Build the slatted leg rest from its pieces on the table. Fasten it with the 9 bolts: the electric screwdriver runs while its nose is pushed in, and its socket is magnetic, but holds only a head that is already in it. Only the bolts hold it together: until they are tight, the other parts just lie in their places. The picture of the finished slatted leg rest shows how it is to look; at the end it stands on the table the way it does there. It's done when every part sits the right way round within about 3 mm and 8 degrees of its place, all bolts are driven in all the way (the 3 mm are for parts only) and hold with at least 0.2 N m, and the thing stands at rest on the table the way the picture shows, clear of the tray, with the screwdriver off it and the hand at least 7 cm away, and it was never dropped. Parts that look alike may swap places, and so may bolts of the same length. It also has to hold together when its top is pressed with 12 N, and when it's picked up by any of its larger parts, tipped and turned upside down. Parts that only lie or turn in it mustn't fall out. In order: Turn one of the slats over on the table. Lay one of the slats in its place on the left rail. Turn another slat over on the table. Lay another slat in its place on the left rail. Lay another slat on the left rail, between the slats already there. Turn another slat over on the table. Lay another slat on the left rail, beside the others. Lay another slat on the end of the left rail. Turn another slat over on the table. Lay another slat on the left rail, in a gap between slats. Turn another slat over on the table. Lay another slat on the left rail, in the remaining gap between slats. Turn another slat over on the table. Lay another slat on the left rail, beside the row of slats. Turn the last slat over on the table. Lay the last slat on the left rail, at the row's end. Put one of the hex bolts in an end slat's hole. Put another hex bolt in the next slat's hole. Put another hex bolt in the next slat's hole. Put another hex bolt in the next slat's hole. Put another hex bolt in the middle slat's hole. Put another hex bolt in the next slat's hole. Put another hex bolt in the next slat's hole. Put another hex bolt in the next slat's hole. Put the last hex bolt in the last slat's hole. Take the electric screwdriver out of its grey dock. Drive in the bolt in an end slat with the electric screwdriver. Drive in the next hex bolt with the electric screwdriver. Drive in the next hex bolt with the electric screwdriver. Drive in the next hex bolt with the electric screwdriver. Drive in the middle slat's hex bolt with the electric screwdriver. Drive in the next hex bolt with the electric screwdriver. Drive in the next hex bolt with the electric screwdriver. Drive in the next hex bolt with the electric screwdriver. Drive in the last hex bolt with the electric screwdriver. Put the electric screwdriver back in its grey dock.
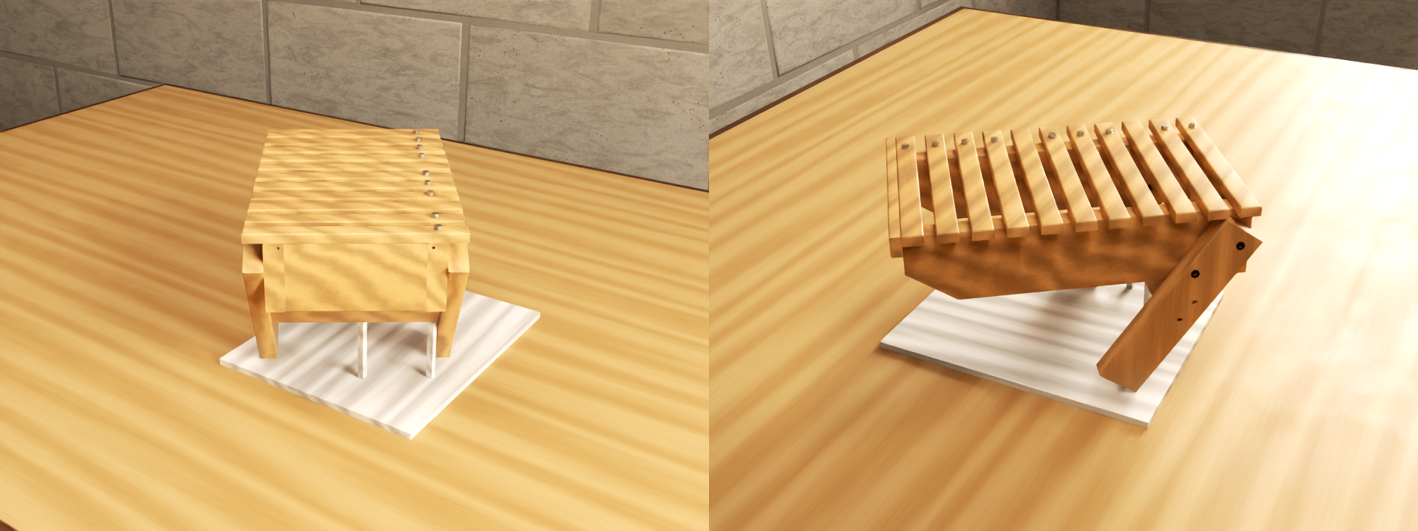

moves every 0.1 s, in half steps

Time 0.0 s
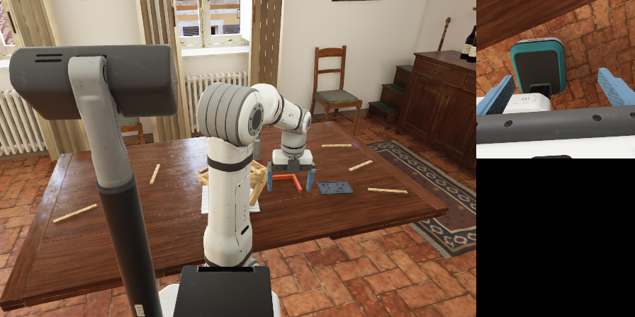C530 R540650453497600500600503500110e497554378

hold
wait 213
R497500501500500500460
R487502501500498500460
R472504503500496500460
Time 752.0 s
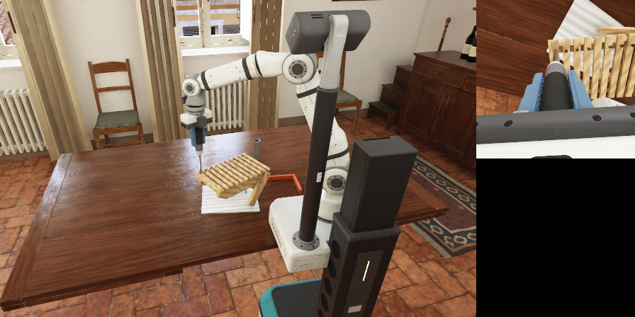C530 R461647523498600498577503564031e548563496

hold
hold
hold
hold
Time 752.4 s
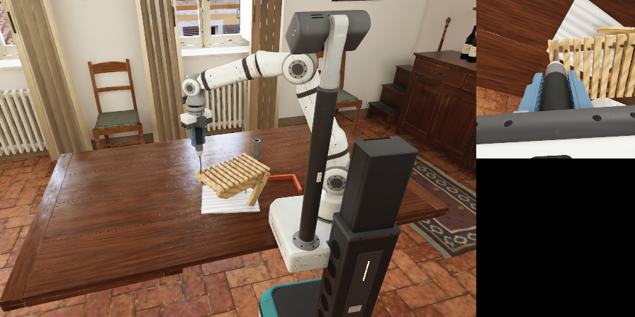C530 R461647523498600498577503564031e548563496

hold
hold
hold
hold
R500508500
hold
hold
hold
hold
hold
R500508500
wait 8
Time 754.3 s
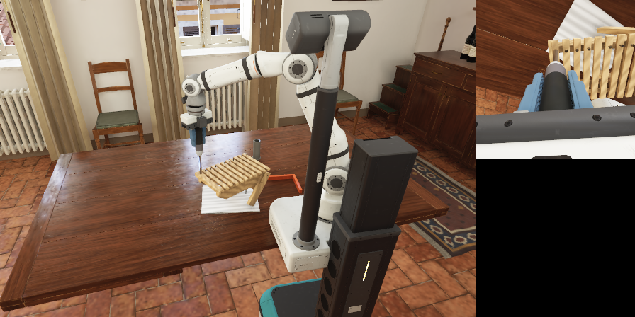C530 R461647523498600498577503564031e548563496

hold
hold
hold
hold
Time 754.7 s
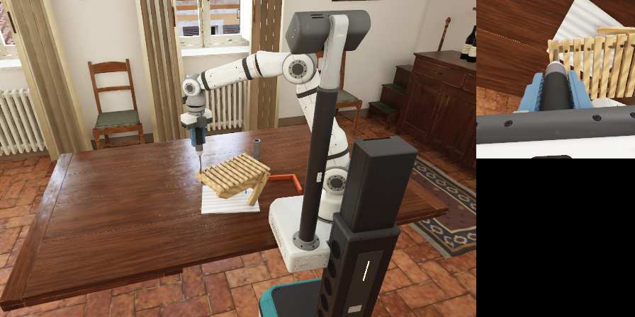C530 R462647523498600498577503564031e548563496

hold
hold
hold
hold
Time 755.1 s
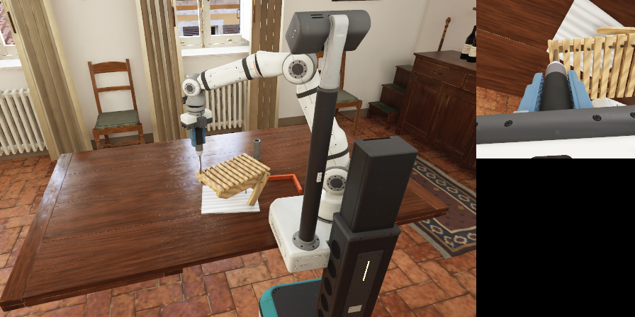C530 R461647523498600498577503564031e548563496

hold
hold
hold
hold
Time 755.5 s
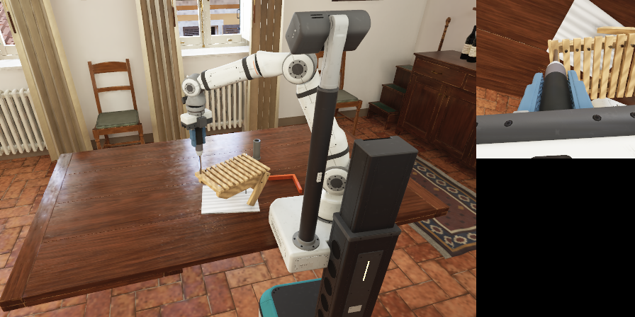C530 R461647523498600498577503564031e548563496

hold
hold
hold
hold
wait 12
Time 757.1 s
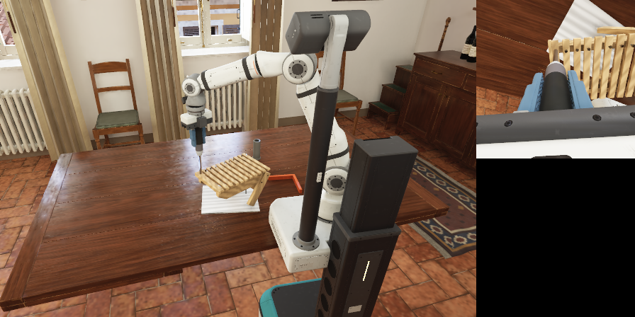C530 R461647523498600498577503564031e548563496

hold
hold
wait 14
R500502500
R500474500
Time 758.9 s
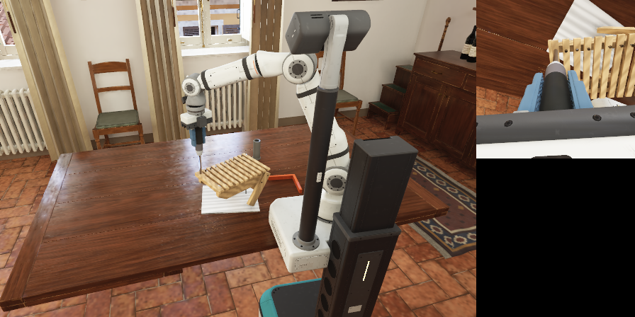C530 R461646523498600498577503564031e548563496

R500446500
R500448500
R500470500
R502500504
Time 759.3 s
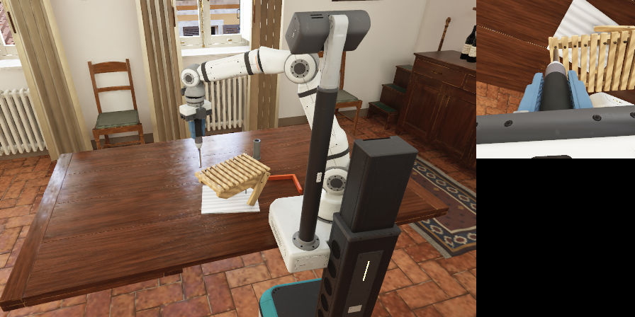C530 R461638523498600498577503564031e549563496

R507514507
R512518508
R511516505
R505508503
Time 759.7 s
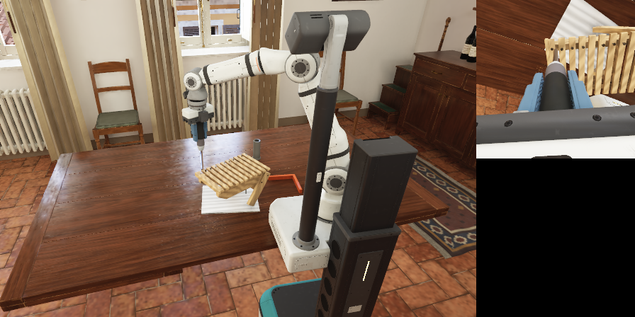C530 R463642525498600498577503564031e550562496

hold
hold
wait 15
R502498501500498500500
R502498501500494500500
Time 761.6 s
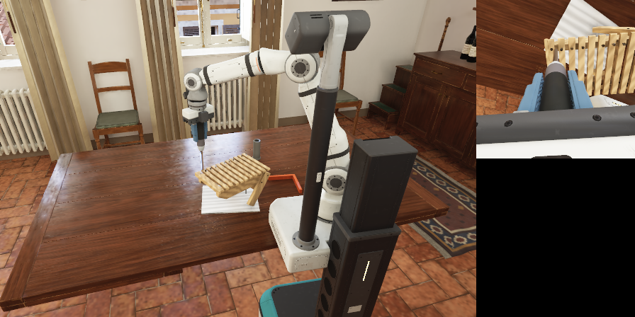C530 R463642525498600498577503564031e550562496

R503498502500488500500
R505498503500482500500
R507498504500476500500
R509498504500472500500
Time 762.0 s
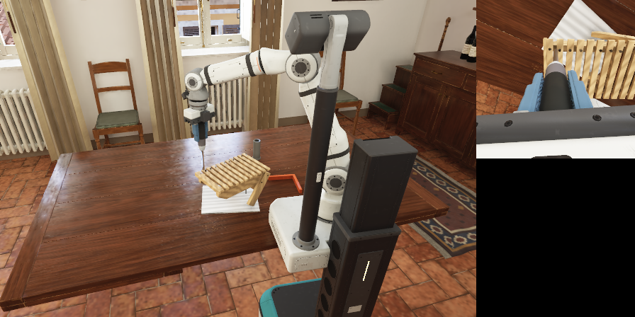C530 R464642526498600498568503573031e550562496

R508498503500474500500
R506498502500480500500
R503498502500484500500
R503498502500490500500
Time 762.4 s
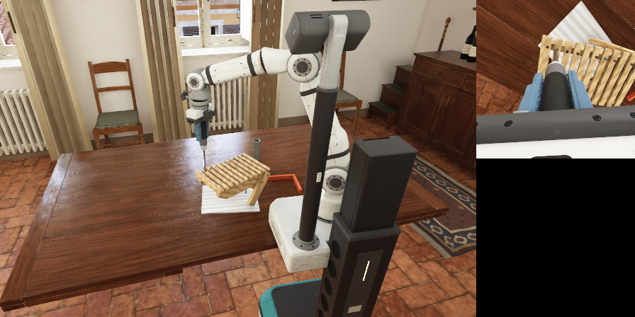C530 R465642526499600497555503583031e551562496

R502498501500494500500
hold
hold
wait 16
R503498499
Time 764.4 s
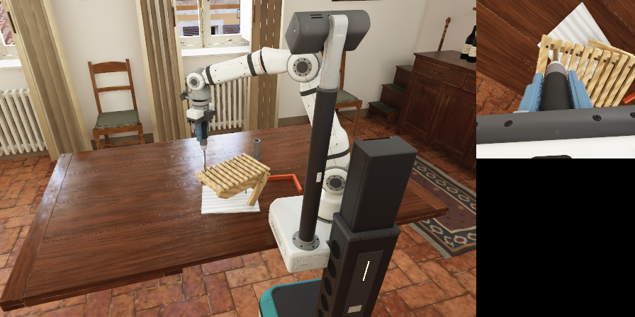C530 R466642526499600497553503585031e551562496

R503500499
R502500501
hold
R500500500
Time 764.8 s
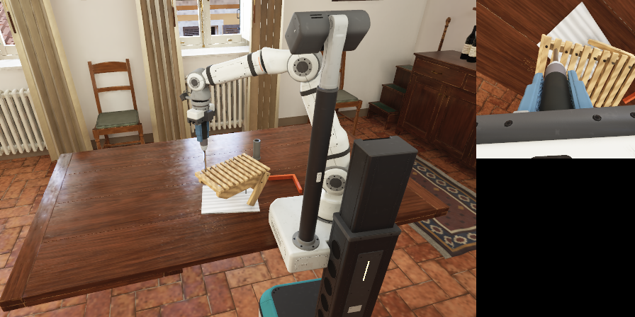C530 R466643526499600497553503585031e552562496

hold
R502500501
R502500501
R502500501
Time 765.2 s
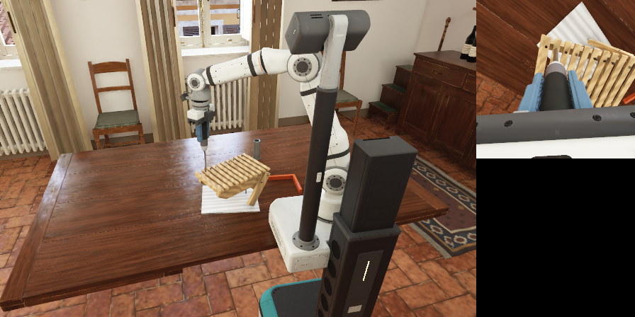C530 R466643527499600497553503585031e552562496

hold
R500500500
hold
R502500501
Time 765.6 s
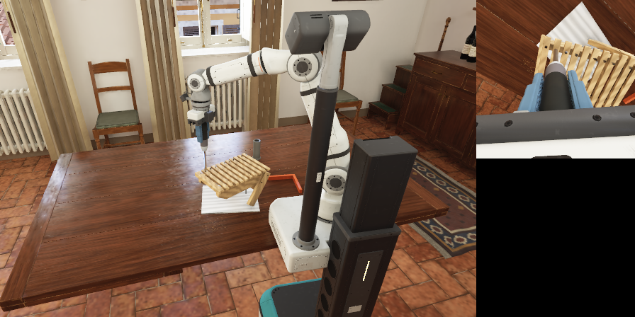C530 R466644527499600497553503585031e552562497

hold
R502500501
hold
hold
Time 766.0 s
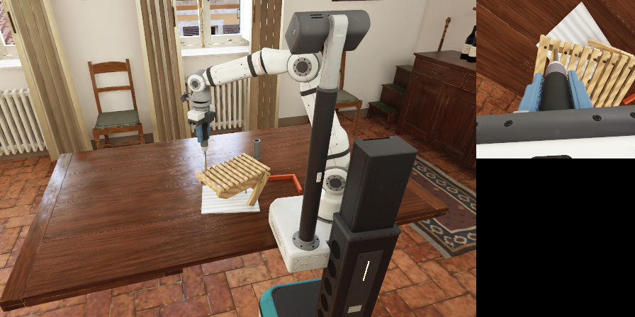C530 R466644527499600497553503585031e552562497

R501500498
R503500499
hold
R502500501500500500500
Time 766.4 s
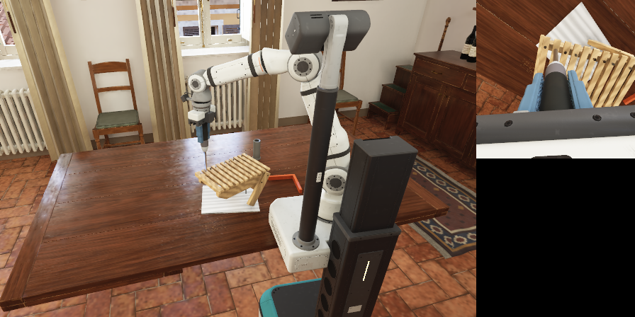C530 R466644527498600498553503585031e552561497

hold
R500500500
hold
hold
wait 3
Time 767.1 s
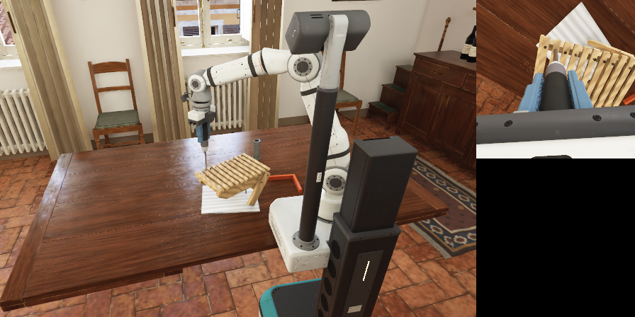C530 R466644527499600498553503585031e552561497

hold
hold
hold
hold
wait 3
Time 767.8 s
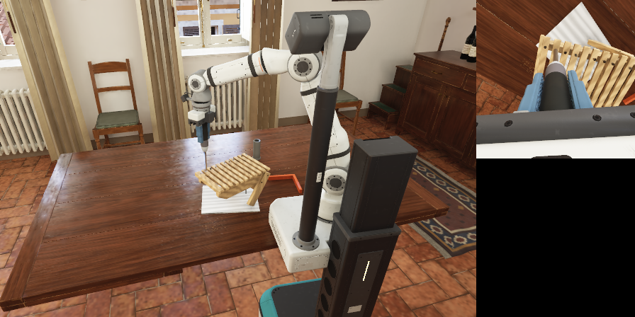C530 R466644527499600498553503585031e552561497

hold
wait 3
R500498500
hold
R500496500
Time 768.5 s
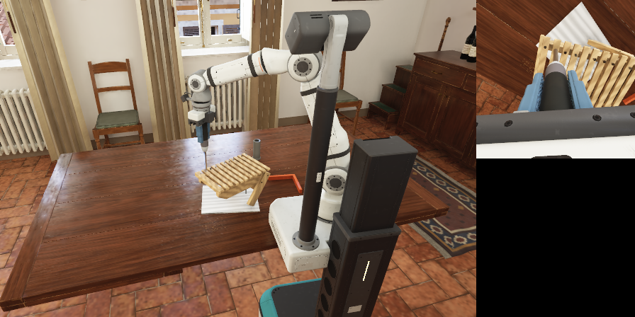C530 R466644527499600498553503585031e552562497

R500494500
hold
R500494500
hold
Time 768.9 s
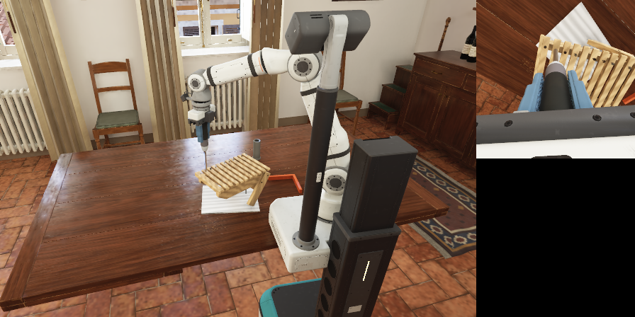C530 R466644527499600498553503585031e552561497

hold
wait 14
R498500499
hold
hold
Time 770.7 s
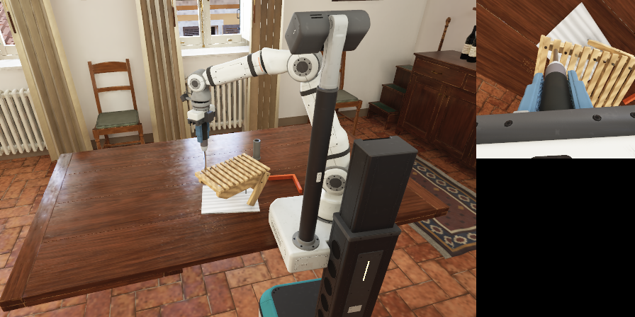C530 R466644527499600498553503585031e552562497

R501500498
hold
hold
R500500500
hold
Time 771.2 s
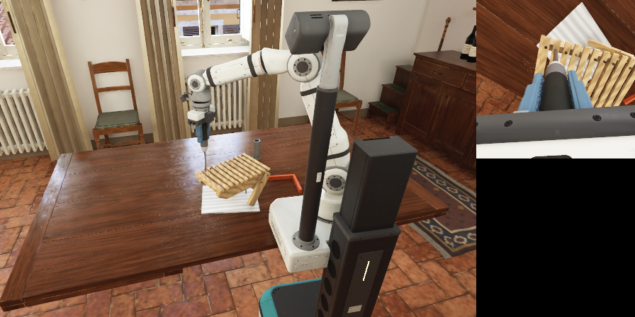C530 R466644527499600498553503585031e552562496

hold
R499500497
hold
hold
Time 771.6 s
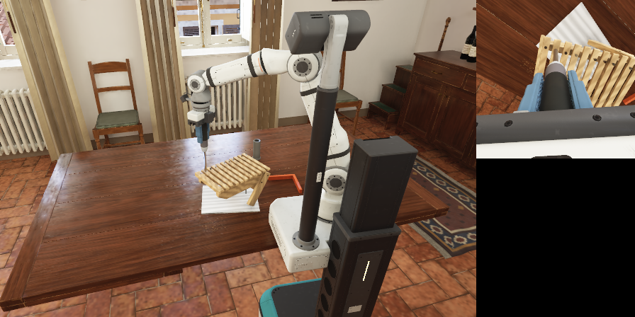C530 R466644526499600498553502585031e551562496

R500502500
hold
hold
hold
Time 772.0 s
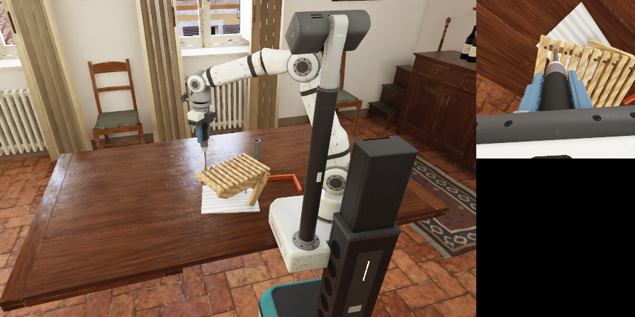C530 R466644527499600498553502585031e551562496

hold
hold
hold
hold
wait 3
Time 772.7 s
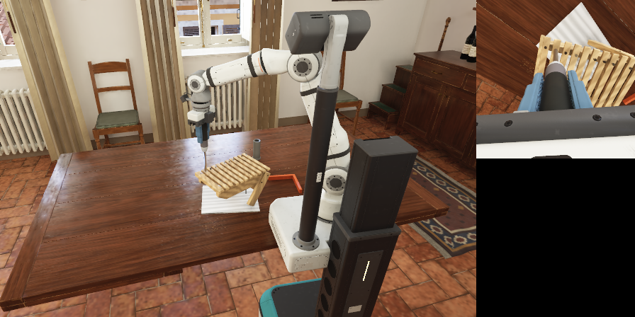C530 R466644527499600498553502585031e551562496

hold
hold
hold
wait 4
R498506499
